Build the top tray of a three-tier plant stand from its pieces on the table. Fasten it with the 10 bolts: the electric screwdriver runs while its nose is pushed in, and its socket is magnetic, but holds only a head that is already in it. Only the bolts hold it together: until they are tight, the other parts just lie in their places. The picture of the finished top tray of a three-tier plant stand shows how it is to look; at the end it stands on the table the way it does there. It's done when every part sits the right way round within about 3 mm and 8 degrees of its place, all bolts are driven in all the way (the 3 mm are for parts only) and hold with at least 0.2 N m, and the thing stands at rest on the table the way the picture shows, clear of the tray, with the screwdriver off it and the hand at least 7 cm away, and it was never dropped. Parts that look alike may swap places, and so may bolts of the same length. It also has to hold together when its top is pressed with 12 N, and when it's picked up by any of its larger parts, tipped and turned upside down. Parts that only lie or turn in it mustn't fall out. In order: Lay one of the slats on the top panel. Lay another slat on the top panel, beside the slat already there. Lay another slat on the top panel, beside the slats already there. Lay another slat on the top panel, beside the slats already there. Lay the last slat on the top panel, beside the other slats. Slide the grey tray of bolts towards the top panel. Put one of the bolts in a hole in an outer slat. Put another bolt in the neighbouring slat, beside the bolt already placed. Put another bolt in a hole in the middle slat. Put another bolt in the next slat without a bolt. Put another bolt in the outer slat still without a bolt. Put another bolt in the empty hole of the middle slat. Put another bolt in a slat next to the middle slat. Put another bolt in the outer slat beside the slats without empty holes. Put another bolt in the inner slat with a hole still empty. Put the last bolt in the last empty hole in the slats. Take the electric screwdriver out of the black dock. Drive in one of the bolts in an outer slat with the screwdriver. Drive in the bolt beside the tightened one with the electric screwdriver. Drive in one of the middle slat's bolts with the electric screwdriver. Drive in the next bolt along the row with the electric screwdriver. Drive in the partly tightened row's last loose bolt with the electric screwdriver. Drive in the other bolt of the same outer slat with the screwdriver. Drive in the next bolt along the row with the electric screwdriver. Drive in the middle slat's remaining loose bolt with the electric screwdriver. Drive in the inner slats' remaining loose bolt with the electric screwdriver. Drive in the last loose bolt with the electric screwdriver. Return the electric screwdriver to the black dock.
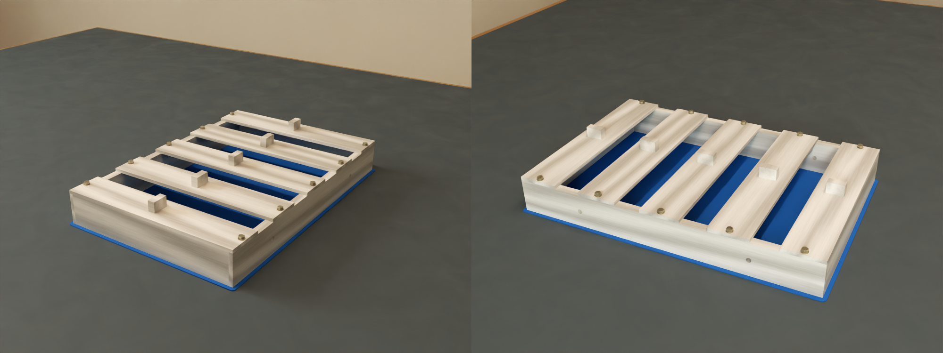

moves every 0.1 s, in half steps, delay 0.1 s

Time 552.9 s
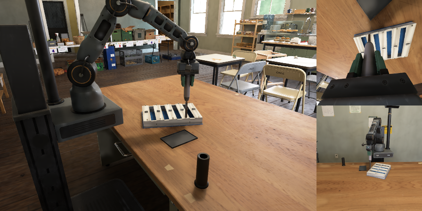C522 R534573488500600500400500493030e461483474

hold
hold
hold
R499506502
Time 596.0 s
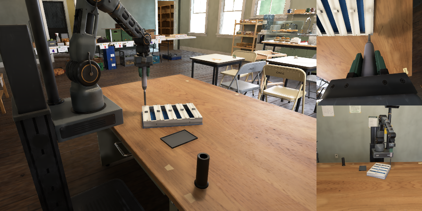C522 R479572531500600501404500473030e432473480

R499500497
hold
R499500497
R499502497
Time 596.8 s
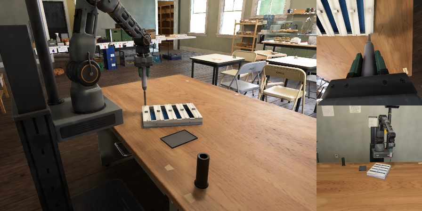C522 R478572531500600502404500473030e432472480

R502510501
R500510500
R500510500
R500508500
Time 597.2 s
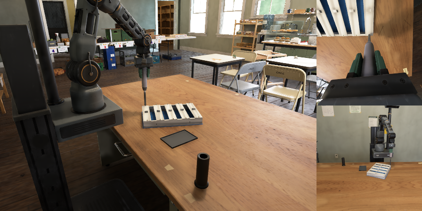C522 R479573531499600502404500473030e432473481

hold
R499506502
hold
hold
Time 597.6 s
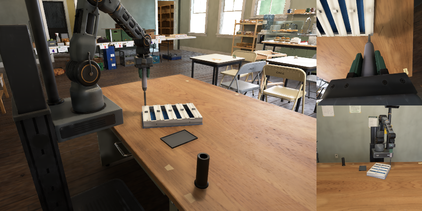C522 R479573531500600501404500473030e433473481

R500506500
hold
R498506499
hold
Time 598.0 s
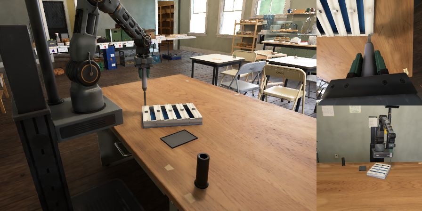C522 R478573531500600501404500473030e433473481

R498508499
hold
hold
R499506502
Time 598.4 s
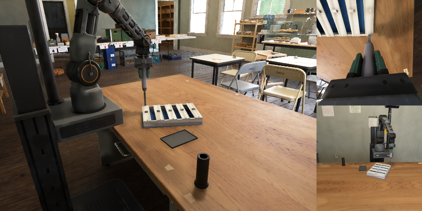C522 R478573531500600501404500473030e433473481

hold
R500506500
hold
R500506500
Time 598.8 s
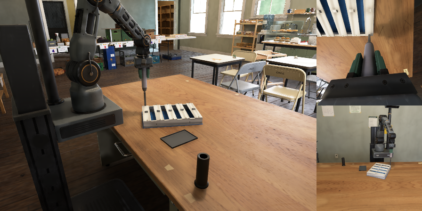C522 R478573531500600501404500473030e433473481

R500506500
hold
R501506498
R501508498
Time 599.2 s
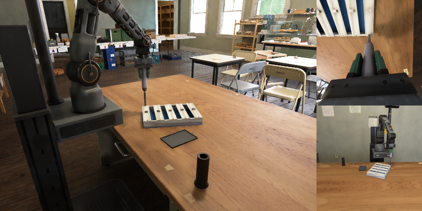C522 R479574531500600501404500473030e433473481

R500508500
hold
R500508500
hold
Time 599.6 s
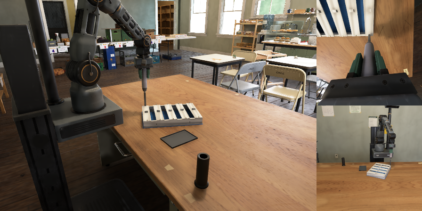C522 R479574531500600501404500473030e433473481

hold
hold
hold
R498508499
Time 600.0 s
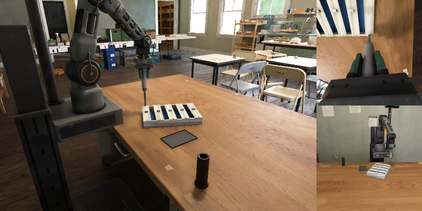C522 R479574531500600501404500472030e433473481

hold
R500506500
R500506500
hold
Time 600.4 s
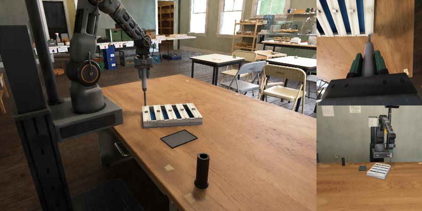C522 R479574531500600501404500473030e433473481

hold
hold
hold
hold
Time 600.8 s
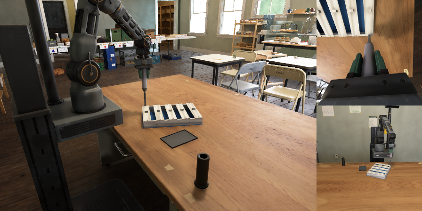C522 R478574531500600501404500473030e433473481

R500506500500498500500
R500504500500494500500
R500498500500490500500
R500486500
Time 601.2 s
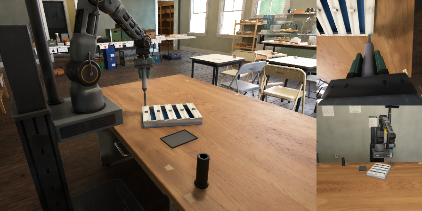C522 R478574531500600501405500470030e433473481

R501476498
R501480498
R500490500
hold
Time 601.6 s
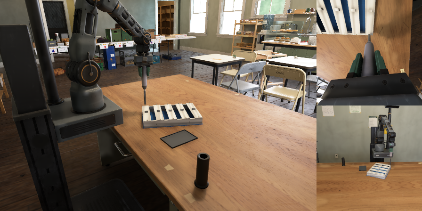C522 R479570531500600501405500468030e431472480

hold
hold
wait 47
R504498500
R520492502
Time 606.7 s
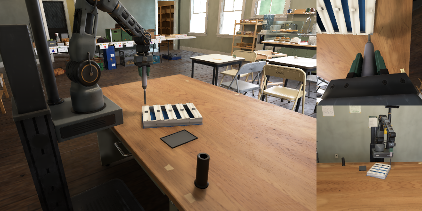C522 R479570531500600501405500468030e432472480

R538488506
R554492505
R562496505
R553502504
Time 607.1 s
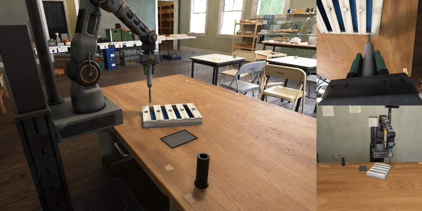C522 R488569532499600501405500468030e435474482

R537506503
R522508501
R511506501
R503504499
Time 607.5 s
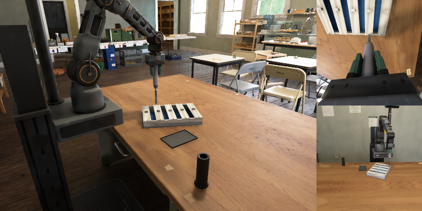C522 R495571533500600501405500468030e441476485

R500502500
R497502501
hold
hold
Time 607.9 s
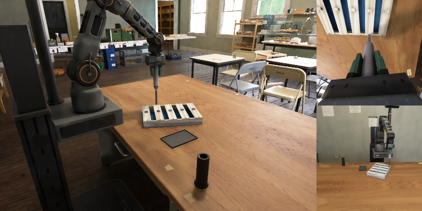C522 R495571533500600501405500468030e441476486

R500500500
R502500501
R503500502
hold
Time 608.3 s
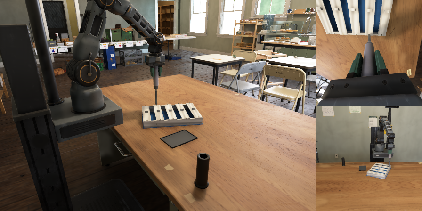C522 R495572533500600501405500468030e442476486

R503500499
R501500498
hold
R498502499
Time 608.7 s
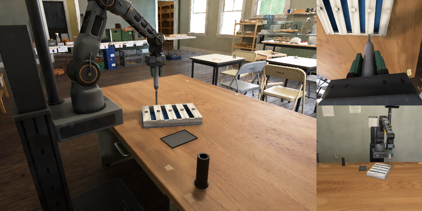C522 R496572533499600501405500468030e442477486

R499504502
R500506500
R500508500
R498510499
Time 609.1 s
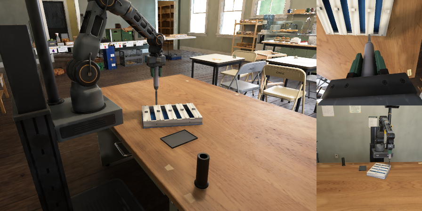C522 R495572533500600501405500468030e442477486

hold
R500508500
hold
hold
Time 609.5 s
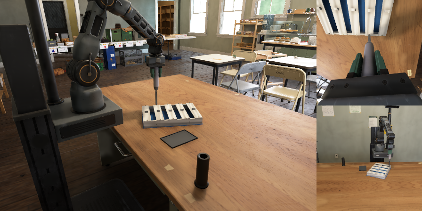C522 R495573533500600501405500468030e442477486

R500508500
hold
hold
R498508499
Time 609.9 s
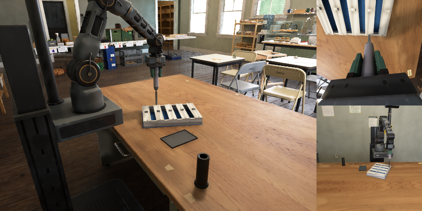C522 R495573533500600501405500468030e442477486

hold
hold
R501508498
hold
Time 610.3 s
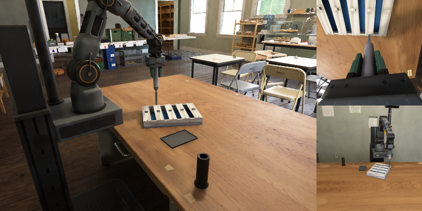C522 R495573533500600501405500468030e442477486

hold
hold
hold
R498508499
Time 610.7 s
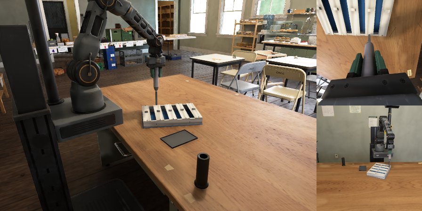C522 R495573533500600502405500468030e442477486

hold
R498508499
hold
hold
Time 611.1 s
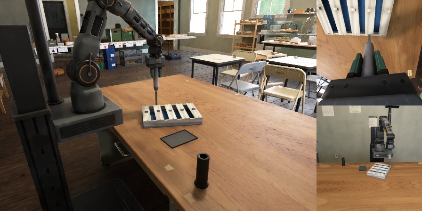C522 R495574533500600502405501468030e442477486

hold
R500508500
hold
hold
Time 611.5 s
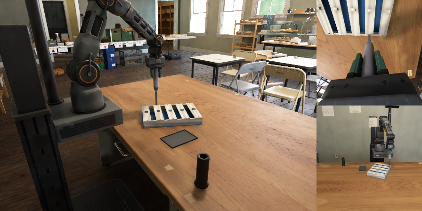C522 R495574533500600501405500468030e442477486

hold
hold
hold
R498508499
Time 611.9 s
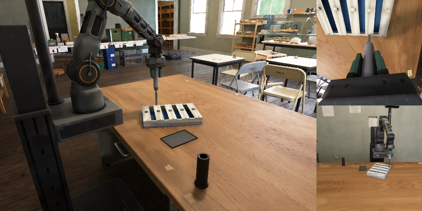C522 R495574533500600501405500468030e442477486

hold
R500508500
R500508500
hold
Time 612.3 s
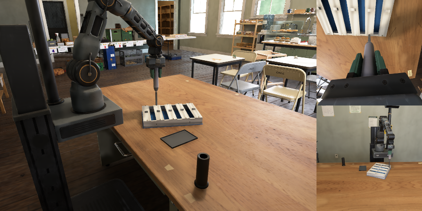C522 R495574533500600501406500467030e442477486

R500508500500502500500
hold
hold
hold
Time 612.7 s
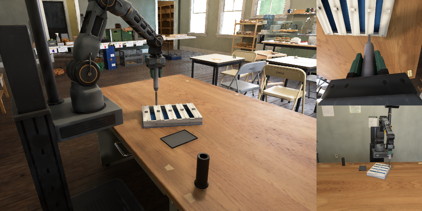C522 R495574533500600501405500468030e443477487

hold
R500506500500498500500
R501504498500492500500
R501498498500490500500
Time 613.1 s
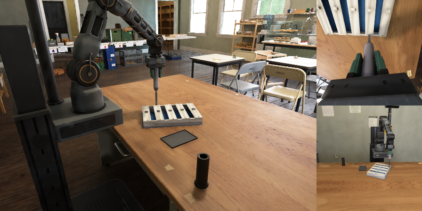C522 R495574533500600501406500465030e443477486

R501484498
R501476498
R500480500
hold
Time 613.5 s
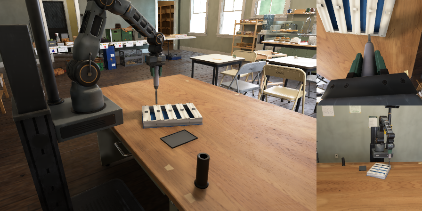C522 R495571533500600501407500463030e441476485

hold
hold
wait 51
R503496499
R518492501
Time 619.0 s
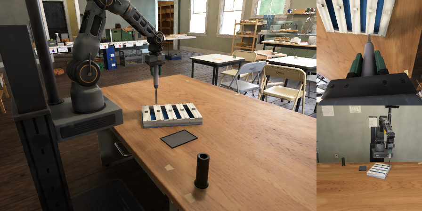C522 R496570533500600501407500463030e441476485

R536488505
R555490508
R563496506
R554504503
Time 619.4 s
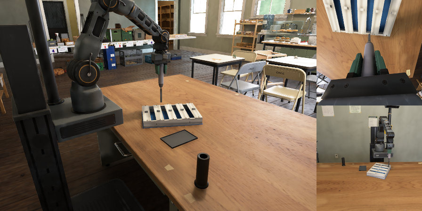C522 R504569534500600501407500463030e445478487

R537508503
R520508502
R511506501
R504504500
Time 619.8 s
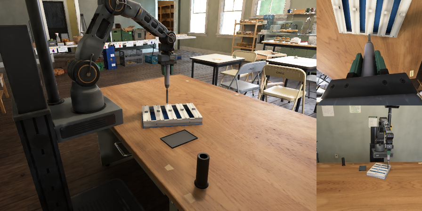C522 R512571534500600501407500463030e451481490

R500502500
R499500502
R499500502
R499500502
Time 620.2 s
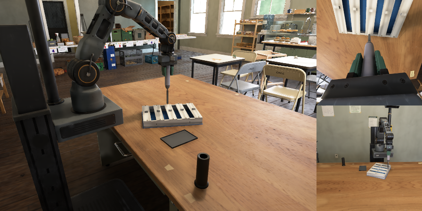C522 R512571535500600501407500463030e452482490

R499500502
R500502500
R501502498
hold
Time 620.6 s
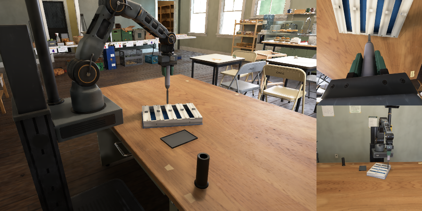C522 R512572535500600501407500463030e452482490

R501504498
R501504498
hold
R500506500
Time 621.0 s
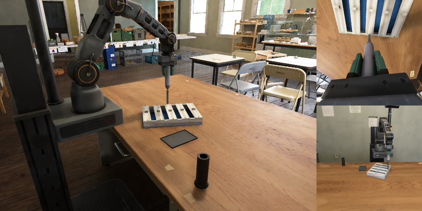C522 R512572535500600502407500463030e452482490

R500508500
R500510500
R500510500
R500510500
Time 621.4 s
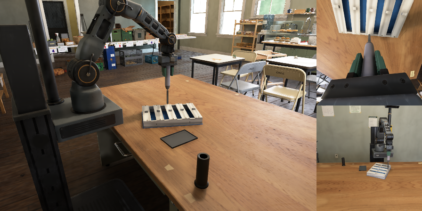C522 R512572535500600502407500463030e452482490

R500510500
hold
hold
R500508500
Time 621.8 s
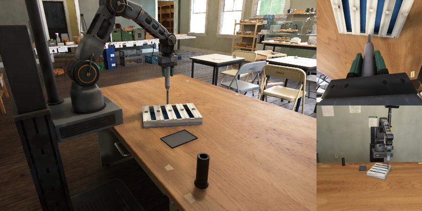C522 R512573535500600501407500463030e452482490

hold
hold
R498508499
hold
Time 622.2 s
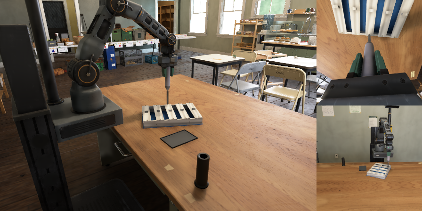C522 R512573535500600501407500463030e452482490

hold
R500510500
hold
hold
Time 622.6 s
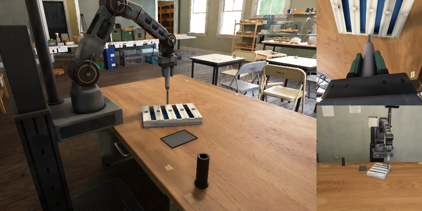C522 R512573535500600501407501463030e453482490

R500508500
hold
hold
R500510500
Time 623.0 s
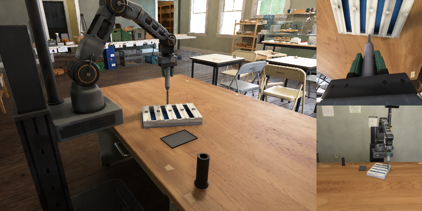C522 R512573535500600501407500463030e453482491

hold
hold
hold
R499508502
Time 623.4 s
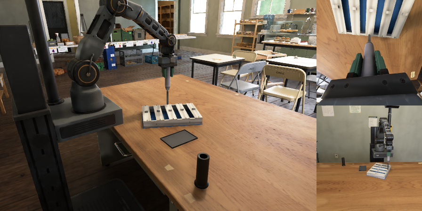C522 R512574535500600501407500463030e453482491

hold
hold
R500508500
hold
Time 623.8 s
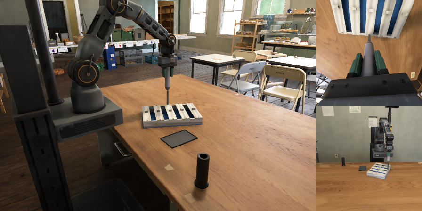C522 R512574535500600501407500463030e453483491

hold
R500508500
R501508498
hold
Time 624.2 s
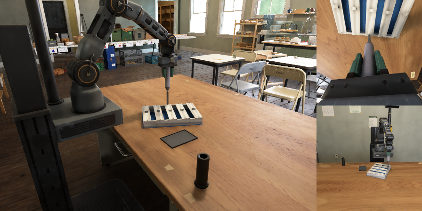C522 R512574535500600501407500463030e453483491

hold
R500508500
R500508500500500500500
hold
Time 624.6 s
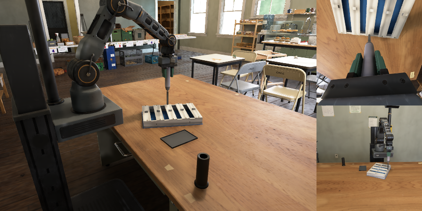C522 R512574535500600501407500463030e453483491

hold
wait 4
R500506500500498500500
R499504502500492500500
R499498502500490500500
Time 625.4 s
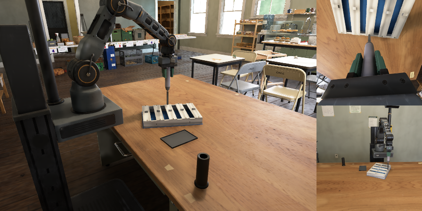C522 R512574535500600501408500461030e453483491

R497484501
R498478499
R498480499
hold
